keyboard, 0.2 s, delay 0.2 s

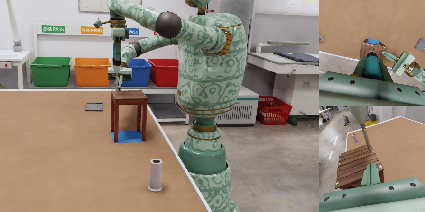R -168 374 1528, 3 49 -87, -100 -1 -4, 2. L -166 221 1451, 0 100 -1, -23 1 97, 34. Base. Camera 588, 1 28 96, 100 -5 0

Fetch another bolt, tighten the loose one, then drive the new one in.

R> x1 L> d32 r2 w8 i1 x34
